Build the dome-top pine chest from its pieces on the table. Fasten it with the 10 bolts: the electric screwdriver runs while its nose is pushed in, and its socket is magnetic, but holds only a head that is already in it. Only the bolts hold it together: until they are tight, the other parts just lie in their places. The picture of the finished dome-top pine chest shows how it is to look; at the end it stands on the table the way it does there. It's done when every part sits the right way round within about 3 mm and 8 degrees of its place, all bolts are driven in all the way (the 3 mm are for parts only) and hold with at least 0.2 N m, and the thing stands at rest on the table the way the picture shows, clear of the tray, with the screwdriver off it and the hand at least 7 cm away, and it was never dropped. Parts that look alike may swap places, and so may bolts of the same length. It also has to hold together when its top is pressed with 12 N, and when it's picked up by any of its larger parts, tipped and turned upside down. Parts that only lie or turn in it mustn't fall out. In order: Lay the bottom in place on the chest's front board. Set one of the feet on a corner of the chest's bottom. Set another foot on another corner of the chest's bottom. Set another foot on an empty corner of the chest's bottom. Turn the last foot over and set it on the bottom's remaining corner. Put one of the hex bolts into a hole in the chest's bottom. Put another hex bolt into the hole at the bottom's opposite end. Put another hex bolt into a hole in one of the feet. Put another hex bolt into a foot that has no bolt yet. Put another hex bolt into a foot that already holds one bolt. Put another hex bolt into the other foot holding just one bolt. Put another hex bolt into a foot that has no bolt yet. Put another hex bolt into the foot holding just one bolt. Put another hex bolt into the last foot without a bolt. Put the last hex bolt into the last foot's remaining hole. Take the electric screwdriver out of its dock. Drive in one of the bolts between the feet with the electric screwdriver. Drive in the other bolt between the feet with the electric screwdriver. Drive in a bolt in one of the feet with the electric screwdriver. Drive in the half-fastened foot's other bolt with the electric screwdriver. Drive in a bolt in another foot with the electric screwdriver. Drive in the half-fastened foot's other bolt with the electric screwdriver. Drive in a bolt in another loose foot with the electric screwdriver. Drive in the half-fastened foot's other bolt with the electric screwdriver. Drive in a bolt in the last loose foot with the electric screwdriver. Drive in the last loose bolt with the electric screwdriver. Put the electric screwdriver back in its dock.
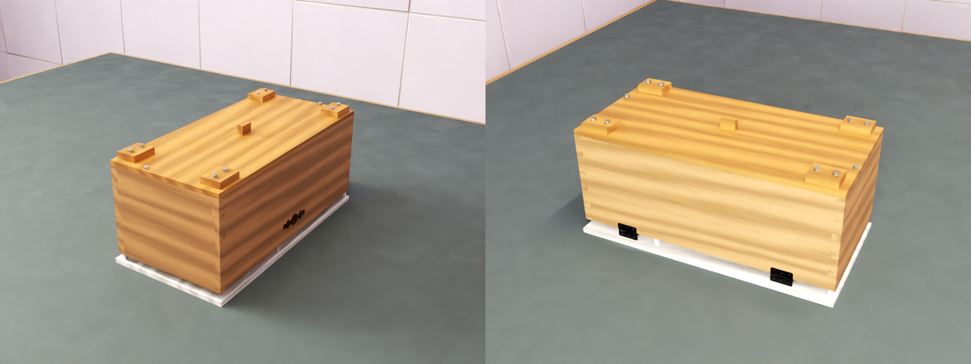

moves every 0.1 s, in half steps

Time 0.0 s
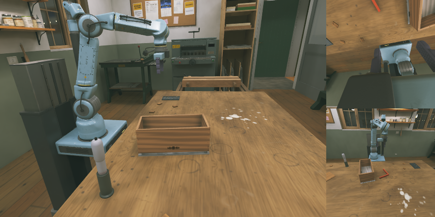C520 R497540498500600500480500402072e417481485

hold
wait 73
R503500486500502500500
R509500467500504500500
R516498442500506500500
R522498421500508500460
